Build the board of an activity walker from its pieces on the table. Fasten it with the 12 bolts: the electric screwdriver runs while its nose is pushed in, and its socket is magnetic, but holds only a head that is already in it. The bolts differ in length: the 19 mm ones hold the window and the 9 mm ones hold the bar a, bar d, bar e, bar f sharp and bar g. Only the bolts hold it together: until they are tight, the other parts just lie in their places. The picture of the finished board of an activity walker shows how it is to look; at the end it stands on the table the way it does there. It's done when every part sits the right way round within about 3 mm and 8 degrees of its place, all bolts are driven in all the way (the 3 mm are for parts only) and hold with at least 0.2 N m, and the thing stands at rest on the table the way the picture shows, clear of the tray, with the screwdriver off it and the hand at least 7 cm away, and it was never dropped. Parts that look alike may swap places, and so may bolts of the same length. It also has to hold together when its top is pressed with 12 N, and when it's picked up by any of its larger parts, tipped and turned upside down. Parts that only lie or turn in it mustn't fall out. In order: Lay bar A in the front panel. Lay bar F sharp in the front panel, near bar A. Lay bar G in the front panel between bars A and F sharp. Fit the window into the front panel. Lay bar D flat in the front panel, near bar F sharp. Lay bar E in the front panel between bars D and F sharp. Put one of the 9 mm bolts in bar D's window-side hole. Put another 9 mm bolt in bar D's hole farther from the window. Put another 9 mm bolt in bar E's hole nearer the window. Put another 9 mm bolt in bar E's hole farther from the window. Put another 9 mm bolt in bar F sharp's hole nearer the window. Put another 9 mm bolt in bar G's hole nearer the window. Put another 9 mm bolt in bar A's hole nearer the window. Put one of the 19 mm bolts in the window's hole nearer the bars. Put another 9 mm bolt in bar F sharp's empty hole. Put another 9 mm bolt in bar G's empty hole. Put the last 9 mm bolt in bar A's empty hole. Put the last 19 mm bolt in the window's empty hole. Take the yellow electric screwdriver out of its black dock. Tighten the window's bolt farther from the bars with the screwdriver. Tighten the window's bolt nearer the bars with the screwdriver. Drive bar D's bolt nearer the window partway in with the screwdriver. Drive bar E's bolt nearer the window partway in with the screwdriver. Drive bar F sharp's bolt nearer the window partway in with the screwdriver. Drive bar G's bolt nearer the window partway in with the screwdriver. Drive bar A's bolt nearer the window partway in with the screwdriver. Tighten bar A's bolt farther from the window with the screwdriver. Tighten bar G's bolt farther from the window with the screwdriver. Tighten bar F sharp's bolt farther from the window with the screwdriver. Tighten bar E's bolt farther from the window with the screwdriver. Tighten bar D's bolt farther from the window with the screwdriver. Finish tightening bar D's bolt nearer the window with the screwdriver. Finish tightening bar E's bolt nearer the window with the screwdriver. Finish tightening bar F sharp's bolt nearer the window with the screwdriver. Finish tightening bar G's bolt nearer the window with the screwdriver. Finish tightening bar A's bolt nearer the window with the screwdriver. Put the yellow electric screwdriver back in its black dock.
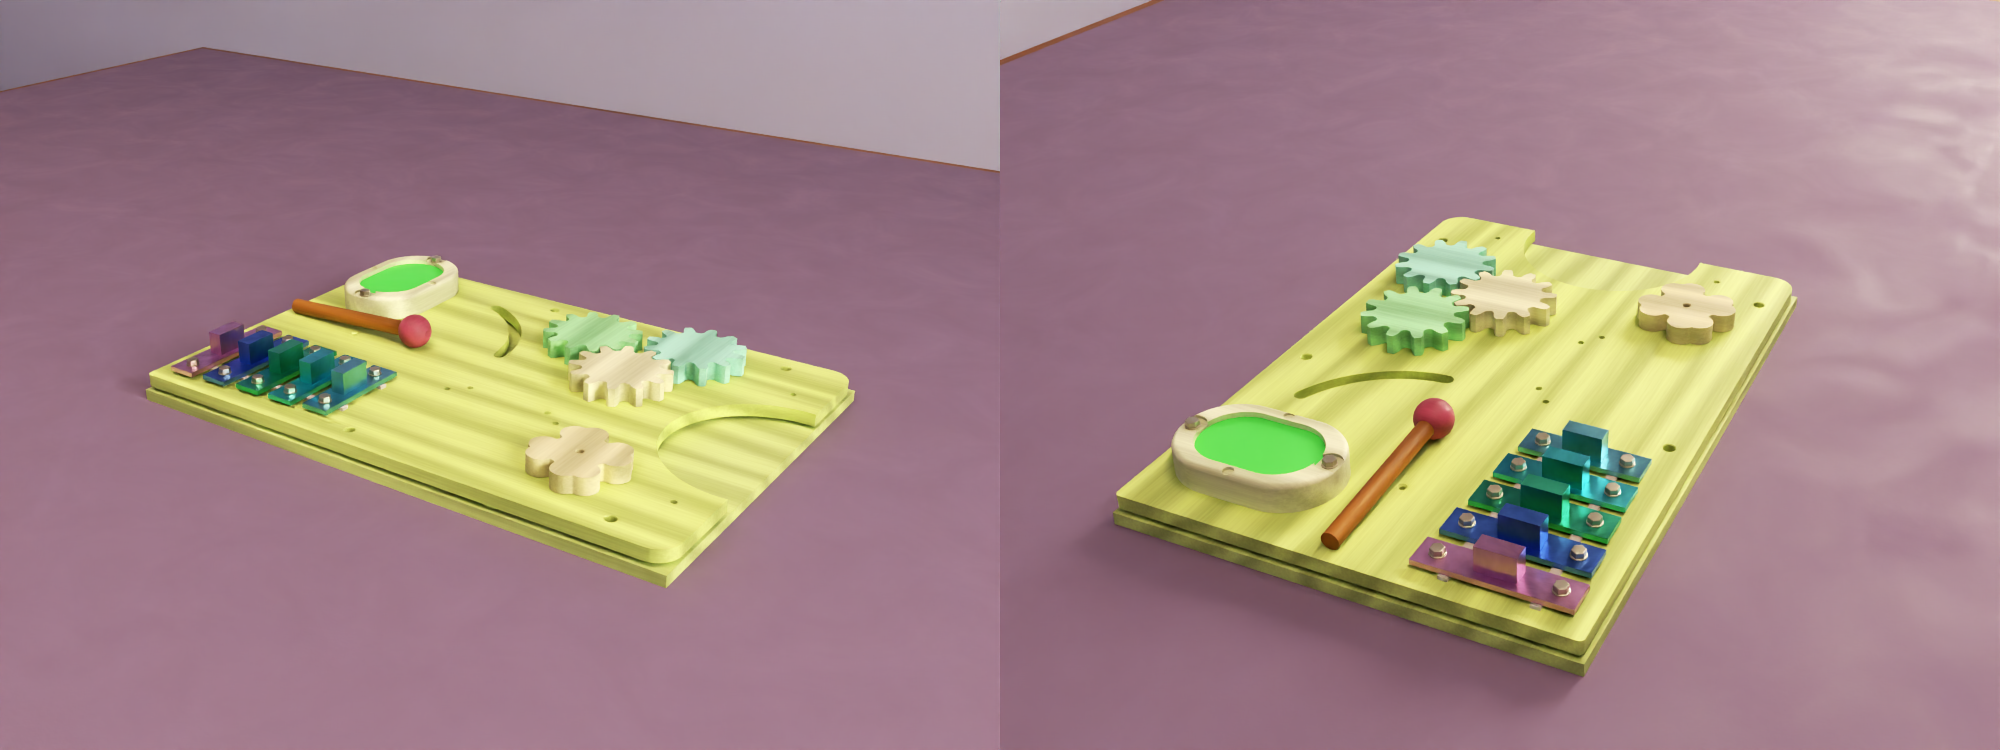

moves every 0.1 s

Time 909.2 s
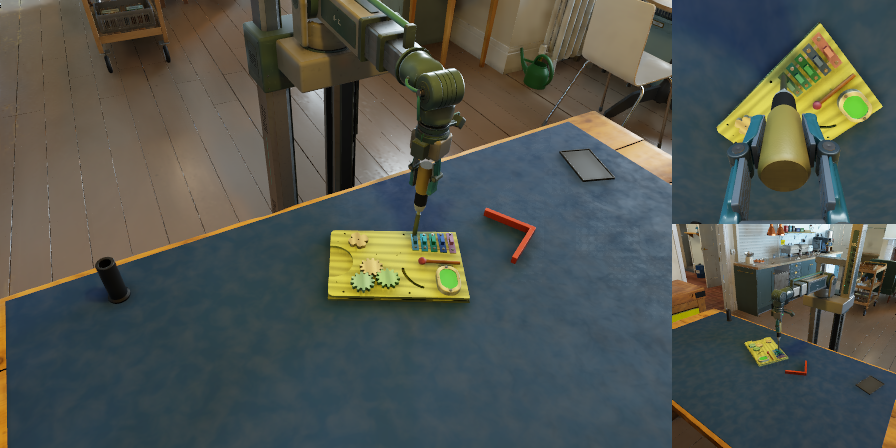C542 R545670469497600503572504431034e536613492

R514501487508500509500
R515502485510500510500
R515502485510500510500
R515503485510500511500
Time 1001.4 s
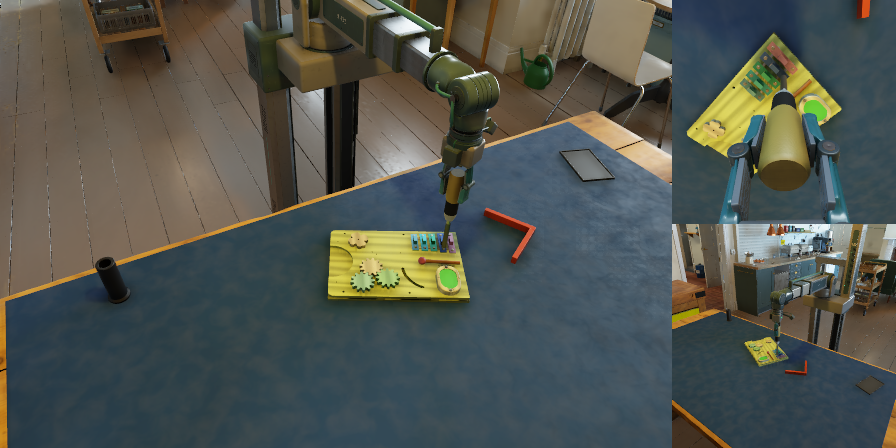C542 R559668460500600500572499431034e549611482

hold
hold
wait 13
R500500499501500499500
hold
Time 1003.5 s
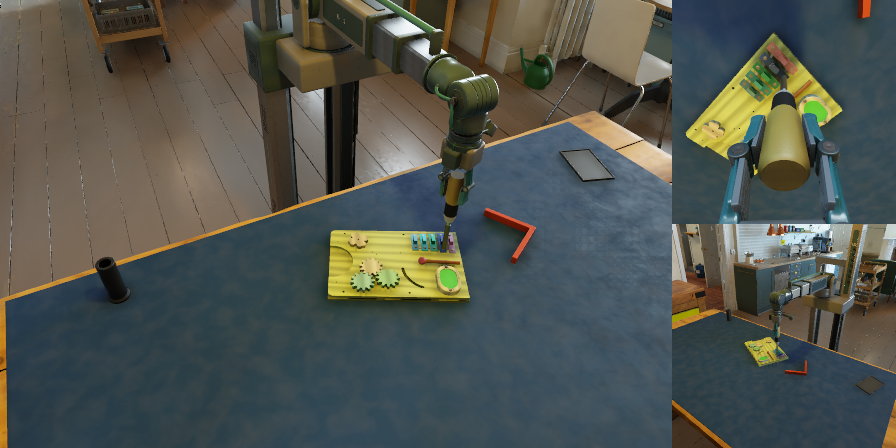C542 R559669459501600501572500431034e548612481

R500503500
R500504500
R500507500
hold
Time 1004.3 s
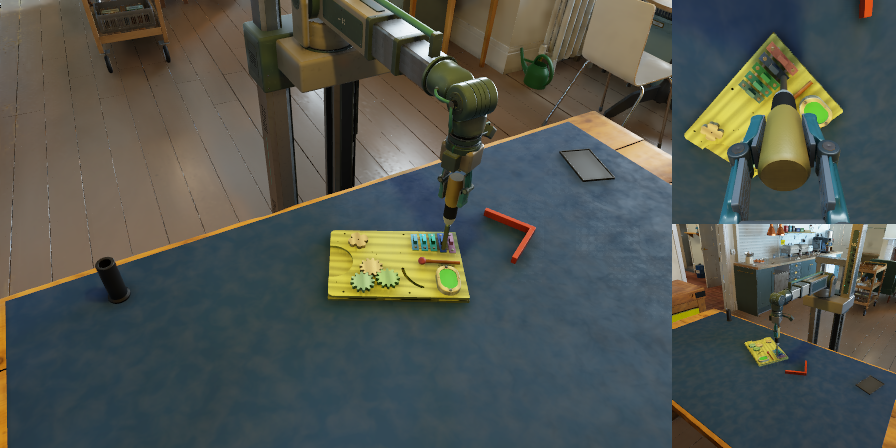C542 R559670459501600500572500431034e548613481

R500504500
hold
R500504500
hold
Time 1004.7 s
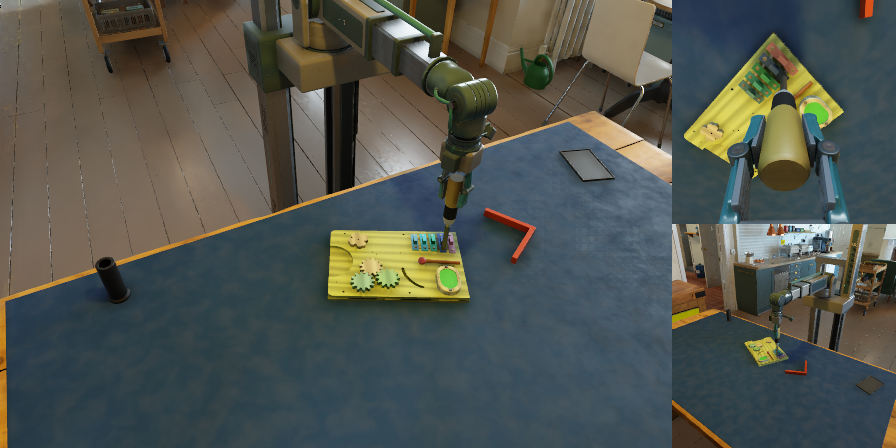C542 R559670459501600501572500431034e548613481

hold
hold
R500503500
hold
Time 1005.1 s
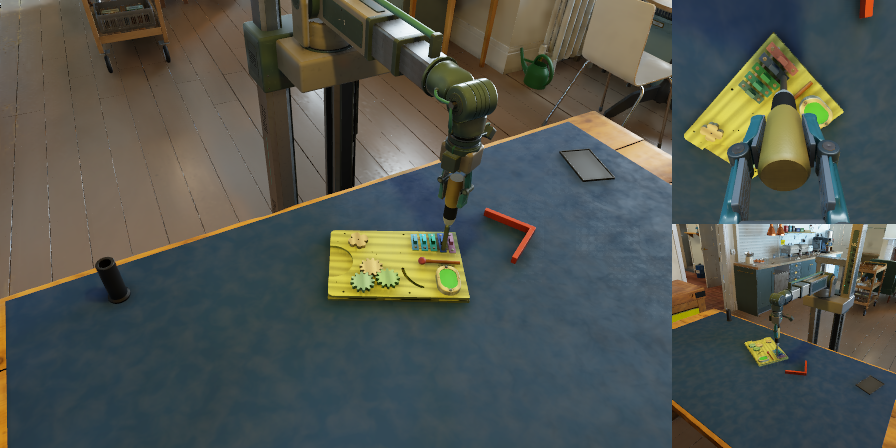C542 R559670459501600500572500431034e548613481

hold
hold
hold
hold
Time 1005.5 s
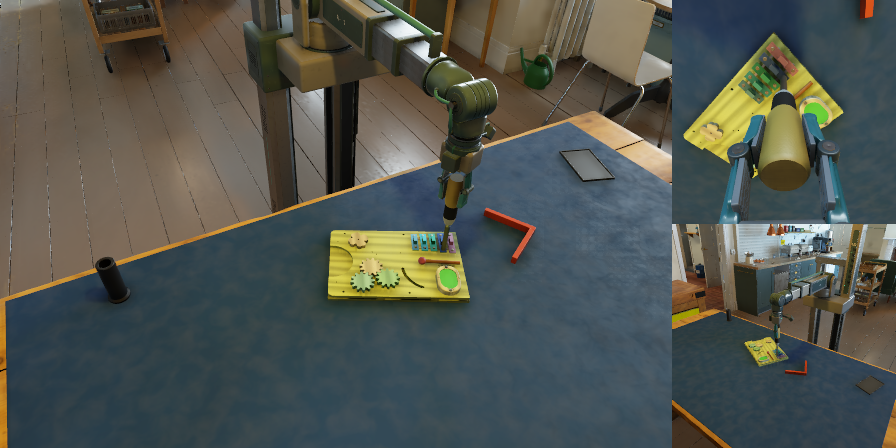C542 R559670459501600500572500431034e548613481

hold
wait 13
R501502500
R500500501499500500500
R499499502
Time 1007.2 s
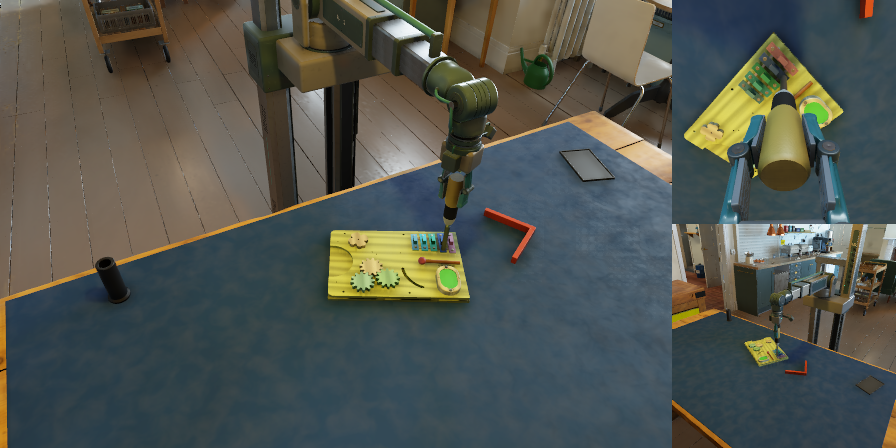C542 R559670459501600500572500431034e549613481

R497498505497500498500
R493499508494500495500
R488500512492500492500
R485501514490500490500
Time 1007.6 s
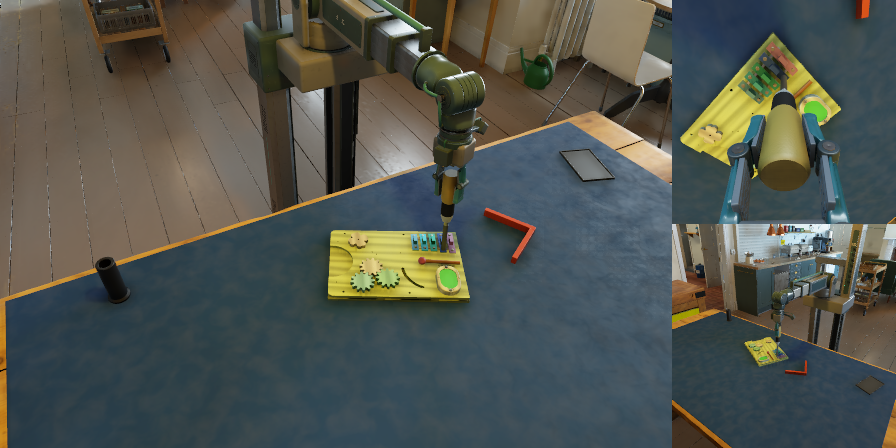C542 R556670462507600493572490431034e544613487

R484502515490500489500
R485503515490500490500
R485504515490500490500
R485505514490500489500
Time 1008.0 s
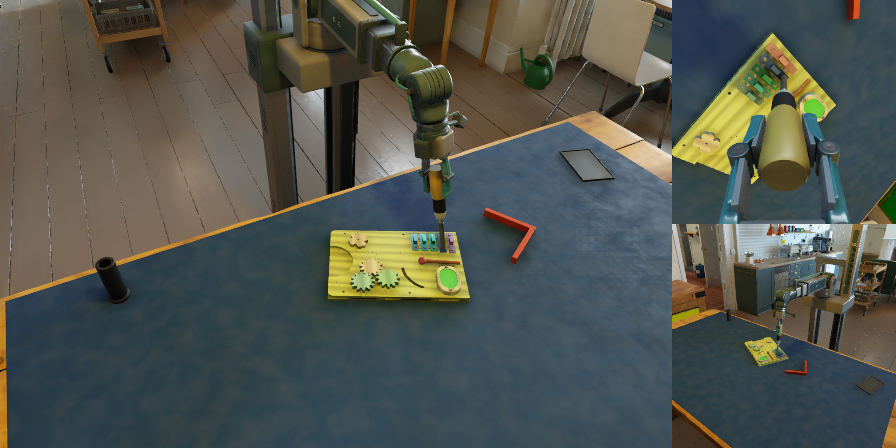C542 R551671467519596481570473434034e533615500

R486505513491500490500
R488504511492500491500
R492501508495500494500
R496496504
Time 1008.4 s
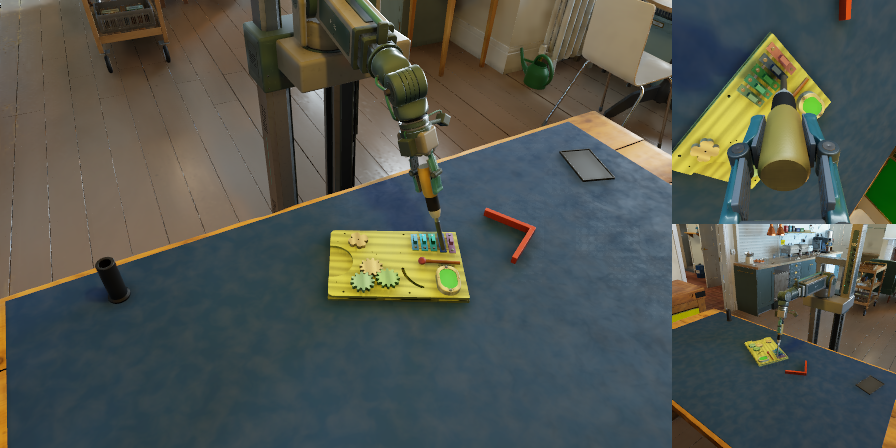C542 R547673471528592473567461437034e524618510

R500491498502500502500
R505488491506500507500
R509489485511500512500
R512490481513500514500
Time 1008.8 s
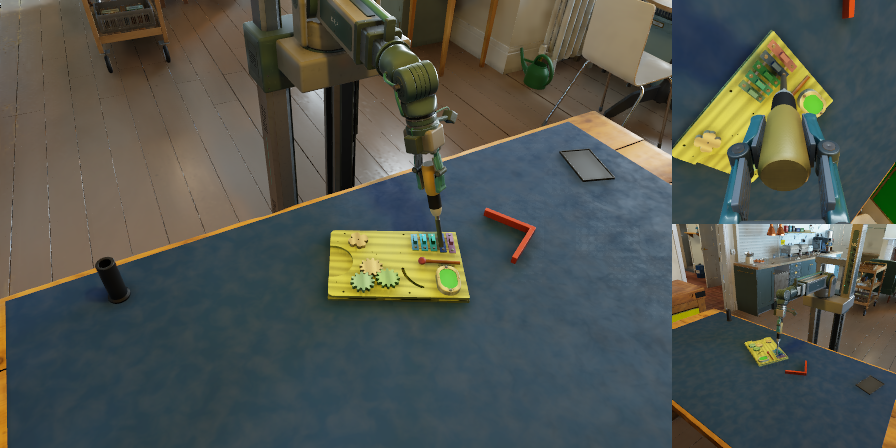C542 R549669468520596480569471434034e527615505

R513492480515500515500
R513494480514501515500
R511496483513500514500
R508499488509500510500
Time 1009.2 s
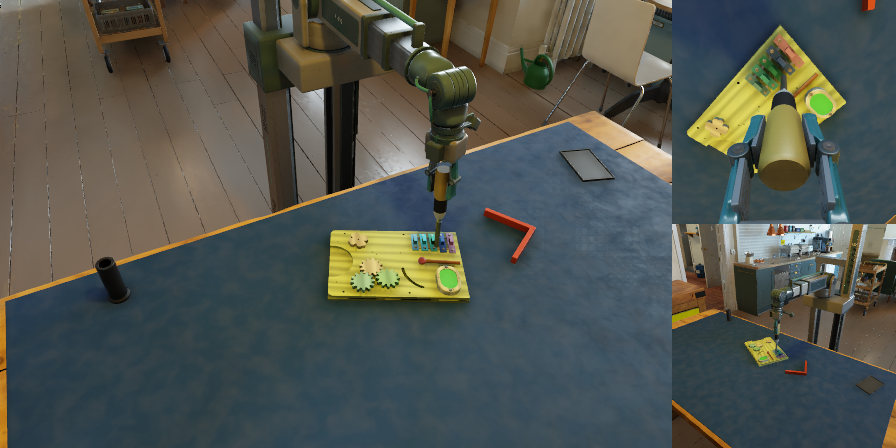C542 R553667462503600496572495431034e540611488

R504500493506500506500
R502500497
hold
hold
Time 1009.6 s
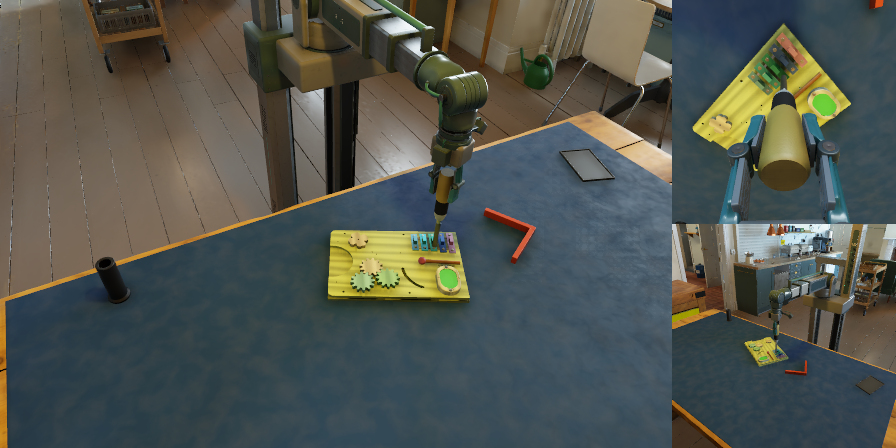C542 R554668460500600500572500431034e544611483

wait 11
R500500500
R500501499
R500502499
R500503499
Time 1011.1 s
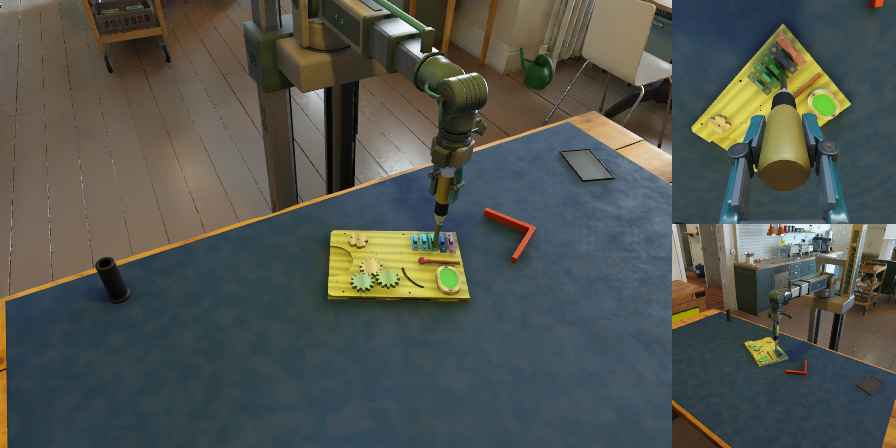C542 R554668460500600500572500431034e544611483

R500503500
R500504500
R500505500
R500507500
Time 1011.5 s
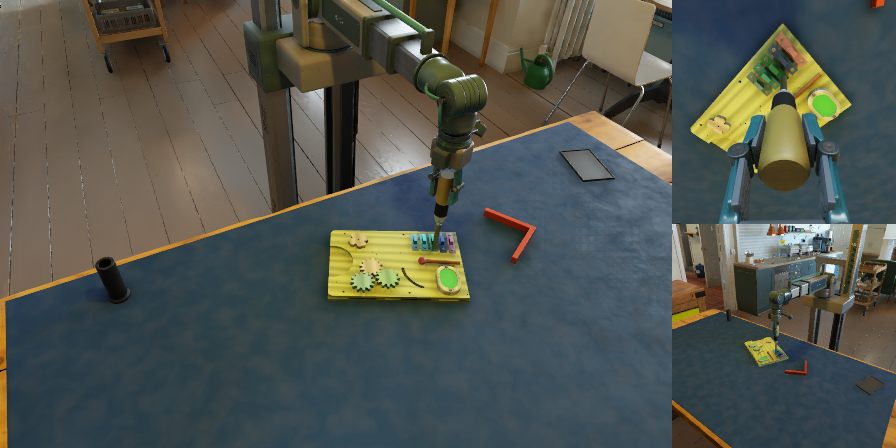C542 R554669460500600500572500431034e544612483

R500507500
hold
hold
R500503500
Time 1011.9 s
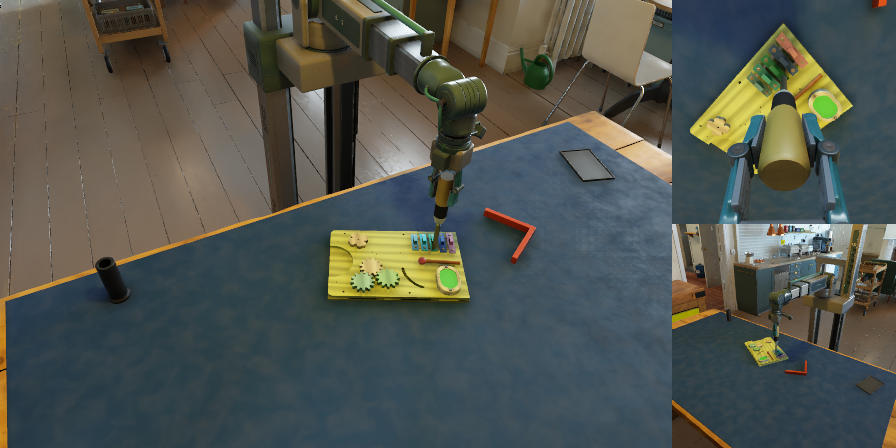C542 R554670460500600500572500431034e544613483

hold
hold
hold
R500504500
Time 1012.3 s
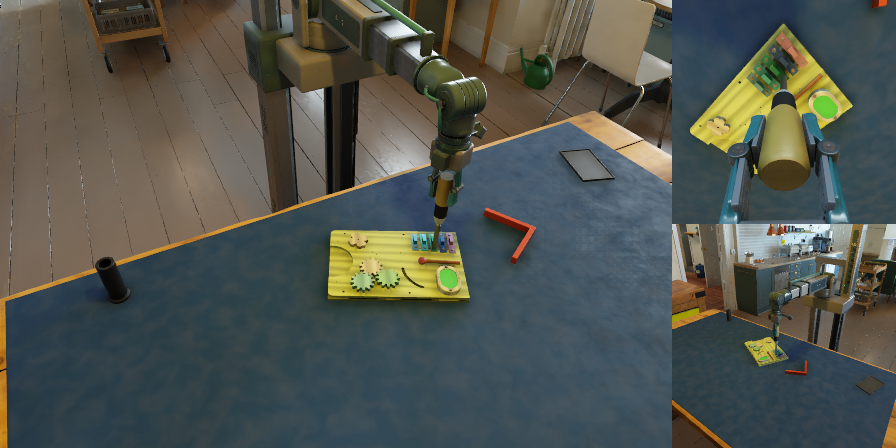C542 R554670460500600500572500431033e544613483

hold
hold
hold
hold
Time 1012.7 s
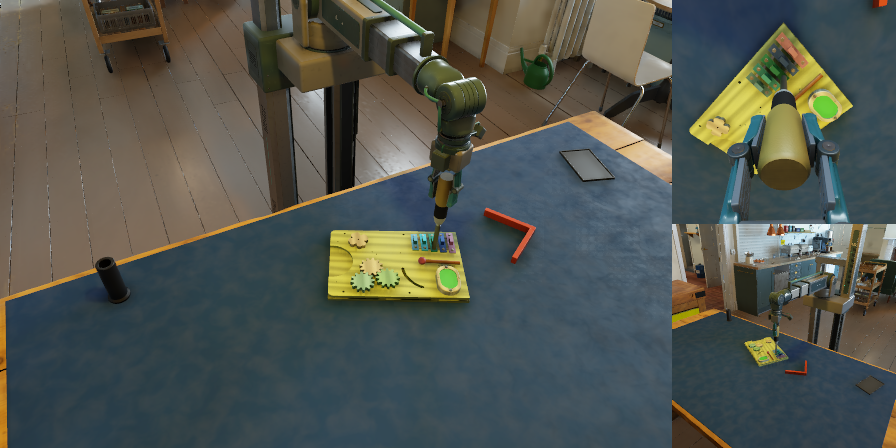C542 R554671460500600500572500431034e544613483

hold
hold
hold
hold
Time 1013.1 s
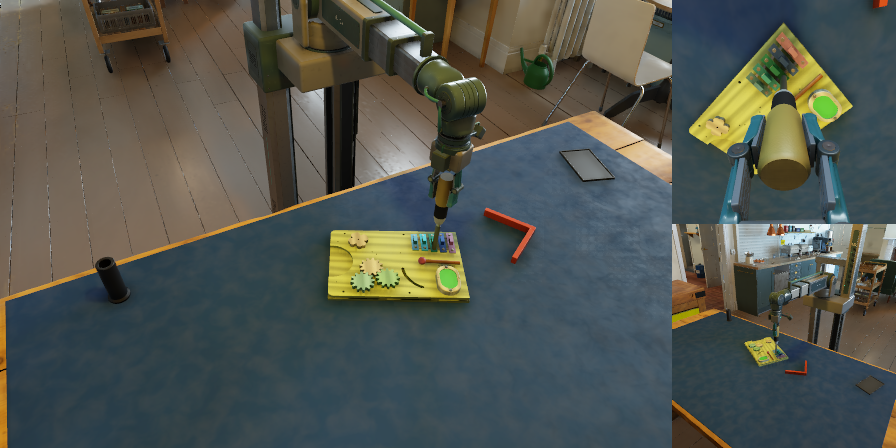C542 R554671460500600500572500431034e544613483

hold
hold
hold
hold
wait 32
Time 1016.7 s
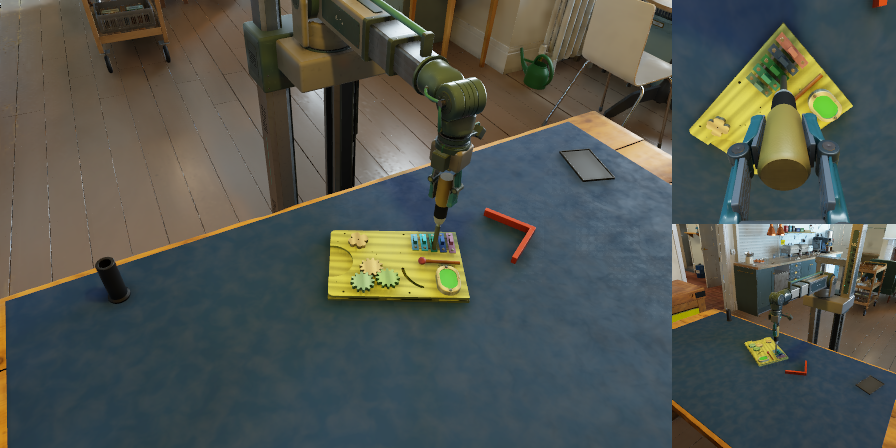C542 R554671460500600500572500431034e544613483

hold
hold
hold
hold
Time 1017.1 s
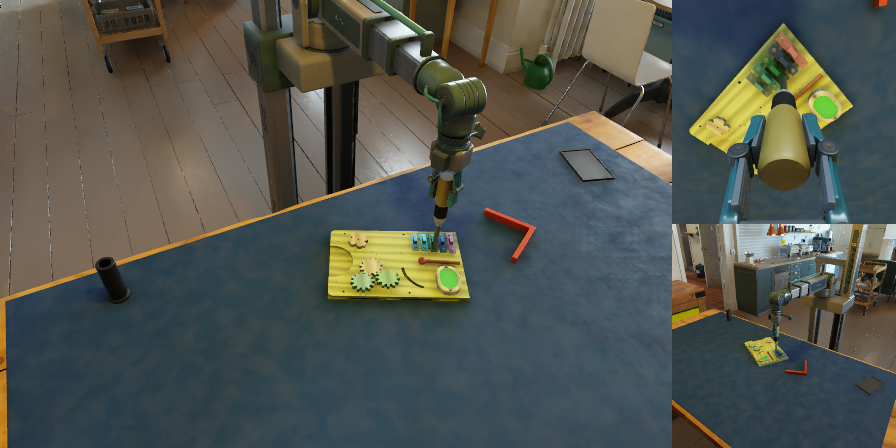C542 R554671460500600500572500431034e544613483

hold
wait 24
R500502500
R500501500
R499499501499500499500
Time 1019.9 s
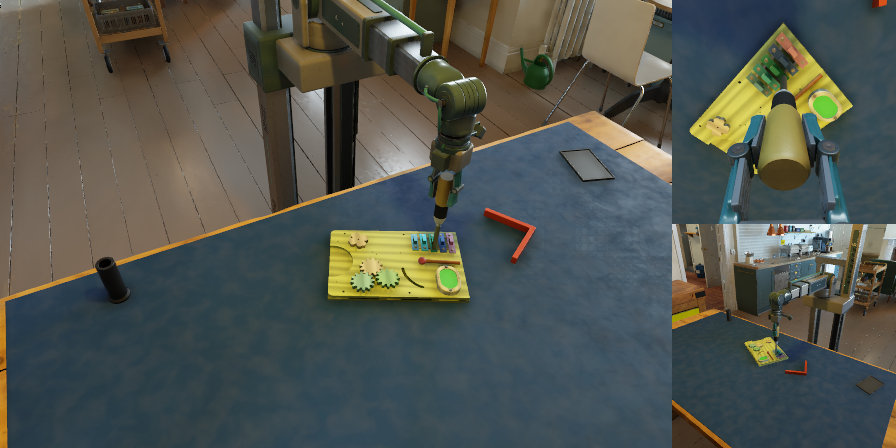C542 R554670460500600500572500431034e544613483

R497498503498500498500
R493499507495500495500
R489500510493500492500
R486501513491500490500
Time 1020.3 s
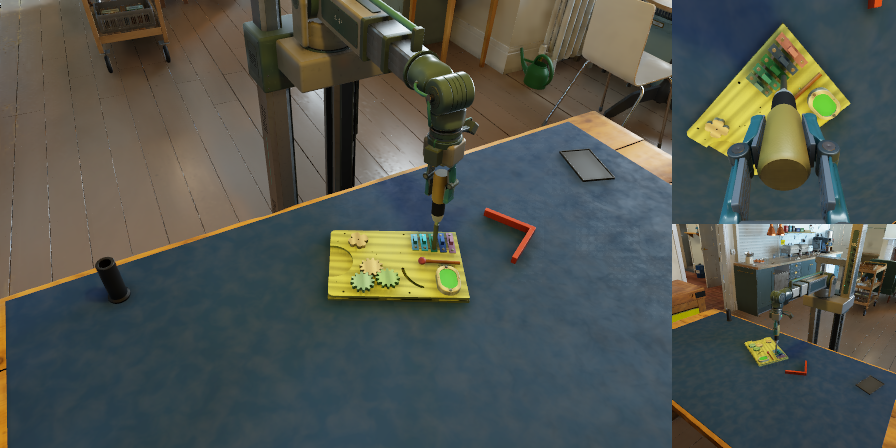C542 R551670463506600494572491431034e540613488

R485502514490500489500
R485503515490500490500
R485504515490500490500
R485505514490500489500
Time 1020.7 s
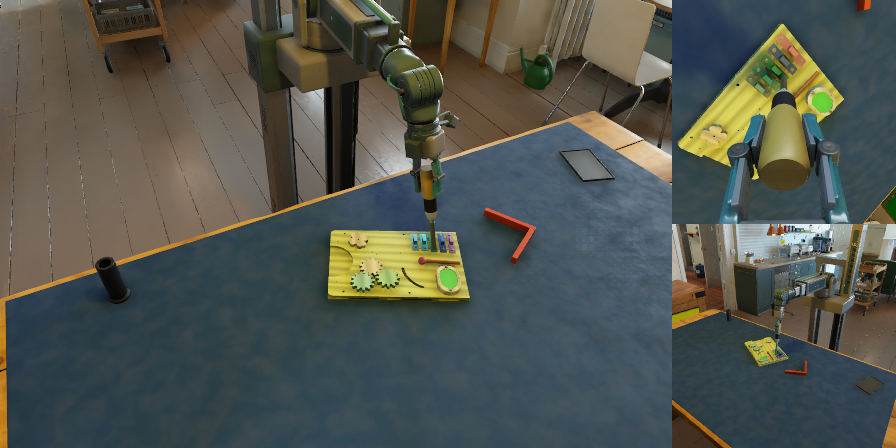C542 R546671468518597482570474433034e529615500

R485506514490500489500
R487505512491500491500
R491503509493500493500
R495498504497500497500
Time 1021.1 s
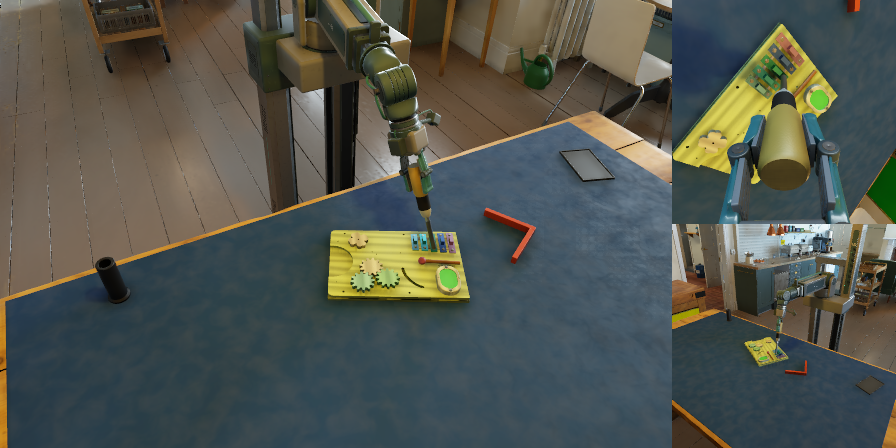C542 R542673472528592472567461437034e520618511

R499493499501500500500
R504489493505500505500
R508488487509500510500
R511489482513500513500
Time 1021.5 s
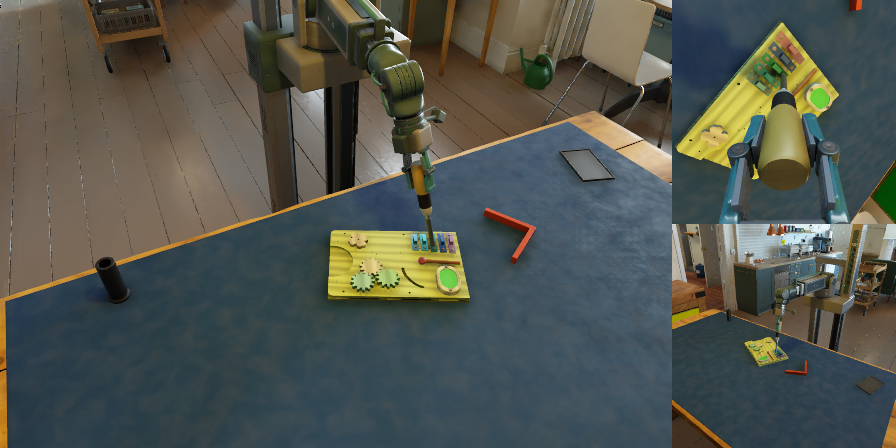C542 R543669469522595478569469434034e522615507

R512491479515500515500
R512494479515500515500
R511495481513501515500
R509498486510500511500
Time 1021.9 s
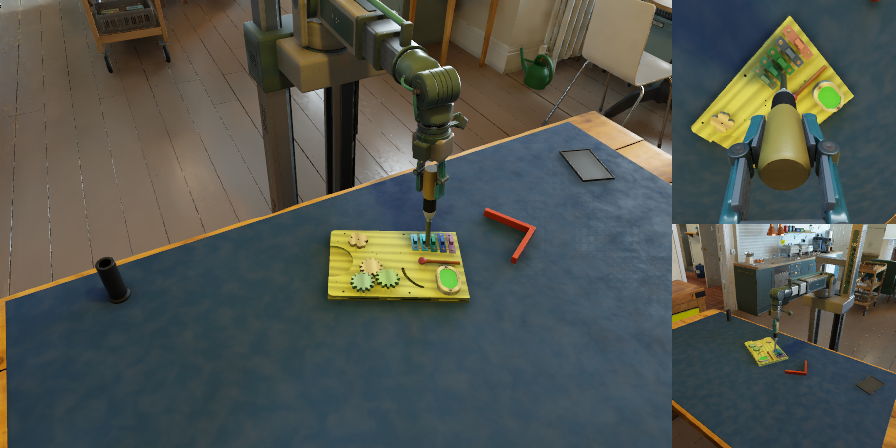C542 R547668462505600495572493431034e534611490

R506499491507500507500
R503500495
hold
hold
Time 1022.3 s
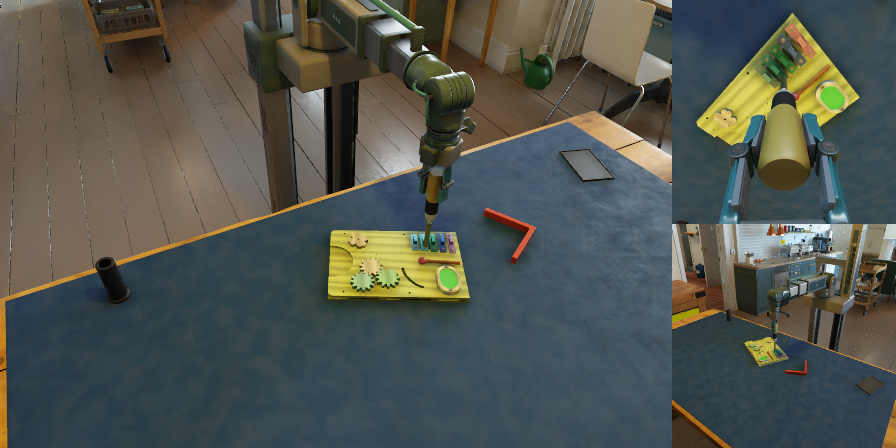C542 R548668460501600500572499431034e539611483

hold
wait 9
R500499501500500501500
R500500501
R501500501
